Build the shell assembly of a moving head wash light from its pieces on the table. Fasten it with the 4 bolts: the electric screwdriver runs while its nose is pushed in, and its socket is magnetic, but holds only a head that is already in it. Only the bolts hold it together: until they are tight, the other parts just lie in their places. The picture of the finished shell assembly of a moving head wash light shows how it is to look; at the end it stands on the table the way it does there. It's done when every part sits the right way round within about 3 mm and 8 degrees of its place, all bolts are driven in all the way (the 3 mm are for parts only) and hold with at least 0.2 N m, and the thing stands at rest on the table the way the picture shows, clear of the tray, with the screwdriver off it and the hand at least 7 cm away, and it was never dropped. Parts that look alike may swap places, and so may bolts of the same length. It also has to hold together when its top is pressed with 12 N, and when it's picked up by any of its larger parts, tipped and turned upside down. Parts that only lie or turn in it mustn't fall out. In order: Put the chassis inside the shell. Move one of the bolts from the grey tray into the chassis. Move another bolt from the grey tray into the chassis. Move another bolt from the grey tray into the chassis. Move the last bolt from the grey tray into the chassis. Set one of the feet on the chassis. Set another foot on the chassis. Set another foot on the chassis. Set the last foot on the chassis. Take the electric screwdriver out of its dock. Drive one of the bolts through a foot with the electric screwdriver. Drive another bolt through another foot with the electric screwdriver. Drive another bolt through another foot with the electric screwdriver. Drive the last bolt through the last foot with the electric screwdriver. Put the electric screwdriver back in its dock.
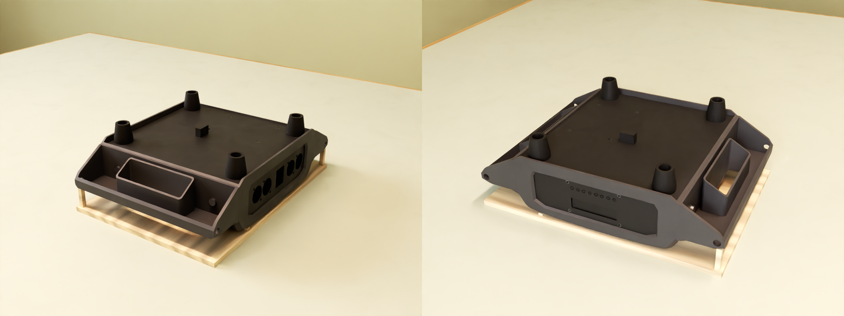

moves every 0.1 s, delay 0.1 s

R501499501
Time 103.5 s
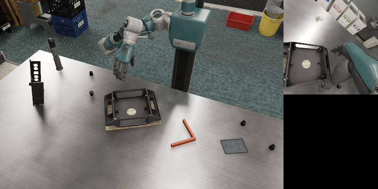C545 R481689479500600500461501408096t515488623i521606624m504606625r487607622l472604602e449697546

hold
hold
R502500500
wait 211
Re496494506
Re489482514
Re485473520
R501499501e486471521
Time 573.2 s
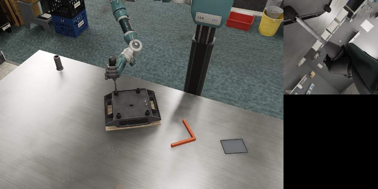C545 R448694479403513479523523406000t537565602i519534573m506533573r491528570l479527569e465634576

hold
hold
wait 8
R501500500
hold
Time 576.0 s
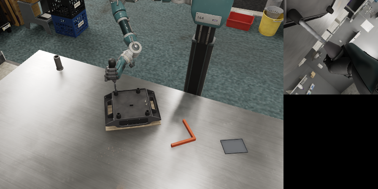C545 R448697479403513479523523406000t537565602i519534573m506533573r491528570l479527569e465635575

hold
R501499502
R502499501
R502500501
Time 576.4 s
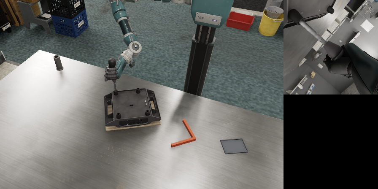C545 R448697480403513479523523406000t537565602i519534573m506533573r491528570l479527569e465635575

R502500500
R502500500
R502500500
R502500501
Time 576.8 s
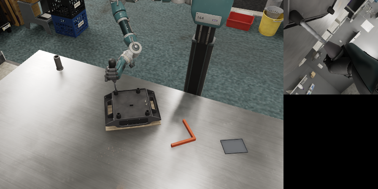C545 R448698480403513479523523406000t537565602i519534573m506533573r491528570l479527569e465636575

R501500501
hold
Rm500510483
hold
Rl498513479
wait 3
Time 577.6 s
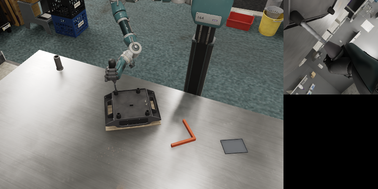C545 R448698480403513479523523406000t537565602i519534573m506533573r491528570l479527569e465636575

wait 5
R502500500
hold
R501501500
R500503500
R500503500
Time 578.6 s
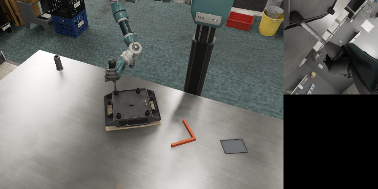C545 R448698480403514479523523406000t537565602i519534573m506533573r491528570l479527569e465636575

R500502500
R499502500
R499502500
R500501500l499514479
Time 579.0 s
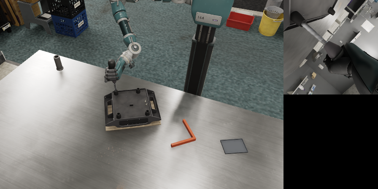C545 R447699480403515479524523406000t537565602i519534573m506533573r491528570l479527569e465636575

R501501500
R502501500
R503501501
R503502501
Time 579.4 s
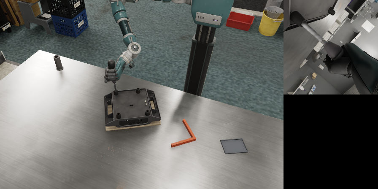C545 R447699480403515479524523406000t537565602i519534573m506533573r491528570l479527569e465636575

hold
R502502502
R501502502l498513479
R500502502
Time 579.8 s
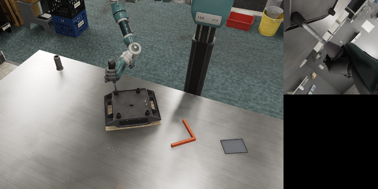C545 R448699480403515479524523406000t537565602i519534573m506533573r491528570l479527569e465636575

R500501501
R500501500
R501502500
hold
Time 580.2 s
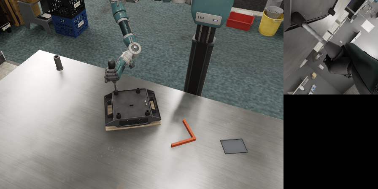C545 R447700480403515479524523406000t537565602i519534573m506533573r491528570l479527569e465636575

hold
hold
hold
Rr499512481
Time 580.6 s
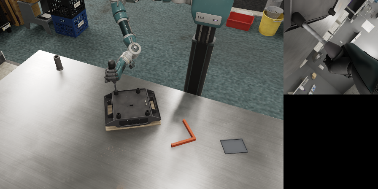C545 R447700480403515479524523406000t537565602i519534573m506533573r491528570l479527569e465636575

hold
R501502501
hold
Rm499510484
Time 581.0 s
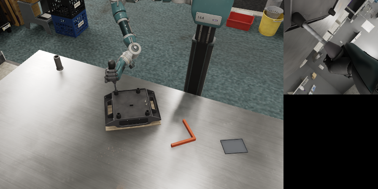C545 R447700480403515479524523406000t537565602i519534573m506533573r491528570l479527569e465636574

hold
R501502501
hold
Rm500510484
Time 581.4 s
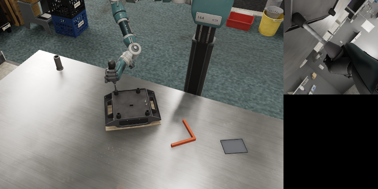C545 R447700480403515479524523406000t537565602i519534573m505533573r491528570l479527569e465636574

R501502500
hold
R501502501
hold
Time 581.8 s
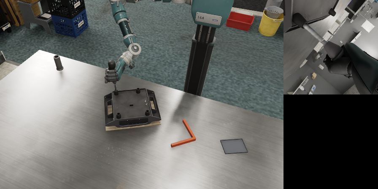C545 R447700480403515479524523406000t537565602i519534573m505533573r491528570l479527569e465636574

hold
hold
hold
Rt498503499
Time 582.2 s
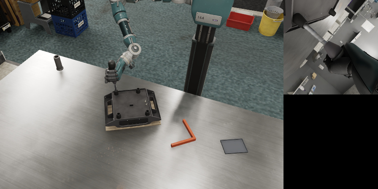C545 R447701480403515479524523406000t536566602i519534573m505533573r491528570l479527569e465637574

Rt498500500
Rm501510484
R501502500
hold
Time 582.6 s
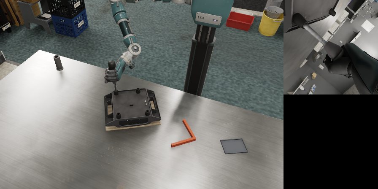C545 R447701480403515479524523406000t537564603i519534573m505533573r491528570l479527568e465637574

R501503501
hold
hold
R501503501m500510484
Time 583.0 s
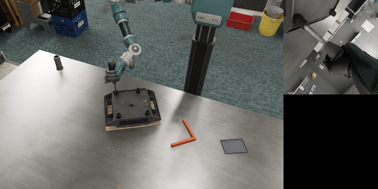C545 R448701480403515479524523406000t537564602i519534573m506533573r491528570l479527568e465637574

hold
hold
Ri502509481
hold
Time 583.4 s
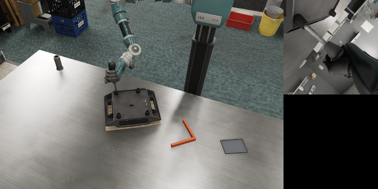C545 R448701480403515479525523406000t537564602i519534573m506533573r491528570l479527568e465637574

hold
Rr498512482
hold
hold
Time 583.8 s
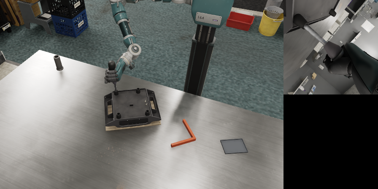C545 R447701480403515479524523406000t537564602i519534573m506533573r491528570l479527568e465637574

hold
hold
hold
Rm500510483r499512482
hold
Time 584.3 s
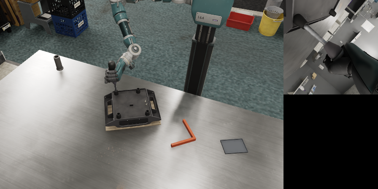C545 R447701480403515479524523406000t537564602i519534573m506533573r491528570l479527568e465637574

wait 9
Ri502509482
Rr500512482
hold
hold
hold
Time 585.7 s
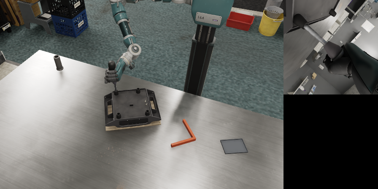C545 R447701480403515479524523406000t537564602i519534573m506533573r492528570l479527568e465637574

hold
hold
Rr499512481
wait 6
Rr498512482
hold
hold
Rm499510483
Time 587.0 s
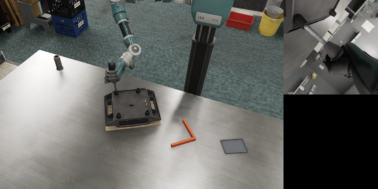C545 R447701480403515479524523406000t537564602i519534573m505533573r491528570l479527568e465637574

R501500501
R502496502
R502490502
R502483502m500510483
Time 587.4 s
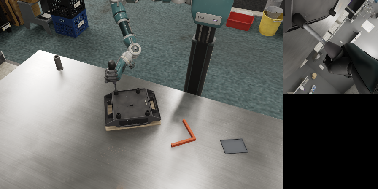C545 R448700480403515479524523406000t537564602i519534573m505533573r491528570l479527568e465637574

R502476499501500501500r499512481
R503475497502498500500
R506483491504495497500
R510494484507492494500e499490496
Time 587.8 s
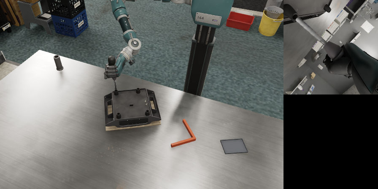C545 R448692479404515478525525407000t537564602i519534573m505533573r491528570l479527568e465634577

R514501478509490492500
R517505474511488491500m500510483
R518507473512488489500l499514479
R518509473512487489500
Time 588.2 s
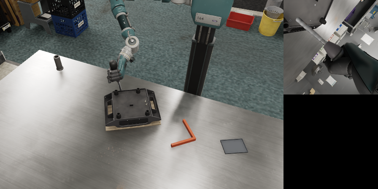C545 R454694469410529467542534416000t537564602i519534573m505533573r491528570l479527568e464631574

R517509474511487489500
R518509476511487489500
R520508477511488489500e503491474
R523509476511488490500e504494472
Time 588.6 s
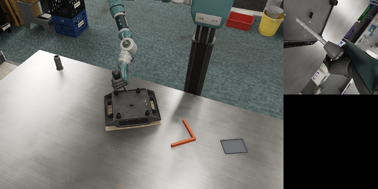C545 R461700458422547458561539431000t537564602i519534573m505533573r491528570l479528568e465626564

R524511477512487490500l498513479e506493468
R524512477511487490500e508492465
R524512478511488490500e510496466
R526511479511488490500m501510483e510505467
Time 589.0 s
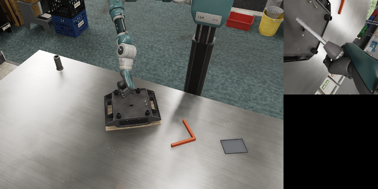C545 R471705447437563454577540450000t537564602i519534573m505533573r491528570l479527568e468623551

R528512479512488489500
R530512478512487489500
R531515479512487489500
R530514480511487489500
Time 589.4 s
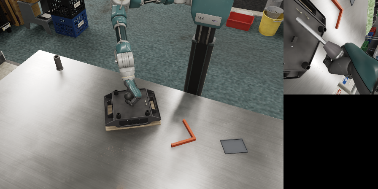C545 R482712438455578457589535471000t537564602i519534573m506533573r491528569l479527568e472627538

R527516482510488490500m500510484
R521520487508491493500r499512482
R514521492505494495500
R508516497
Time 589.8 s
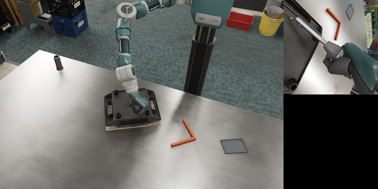C545 R492720431471588463596527489000t537564602i519534573m506533573r491528569l479527568e480638525

R503509500501499500500e508506492
hold
hold
hold
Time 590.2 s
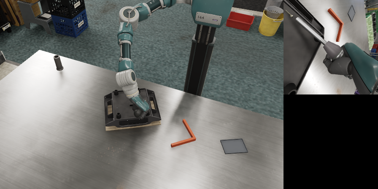C545 R493724430472589463596526491000t537564602i520534573m506533573r491528569l479527568e483642522

R502498501m499510484
hold
hold
hold
hold
hold
Rm500510484
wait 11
Rm501510484
hold
hold
hold
Rm500510484
hold
hold
hold
hold
hold
hold
hold
R501499502500500499500
R501501502500501498500m499510484
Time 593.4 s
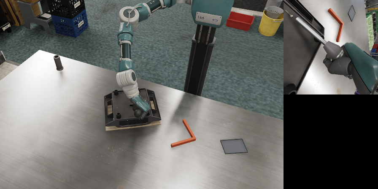C545 R493724430472589463596526491000t537564602i520534573m506533573r491528569l479527568e483642522

R501504503500502498500
R503504504
R503504505
R502503504
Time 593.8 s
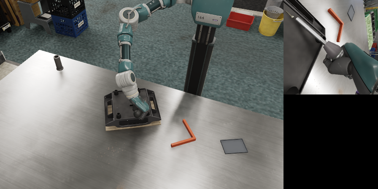C545 R494726431474589464596524489000t537564602i519534573m505533573r491528569l479527568e483643523

R501503504m500510484
R501501502
R501501502
R502500503
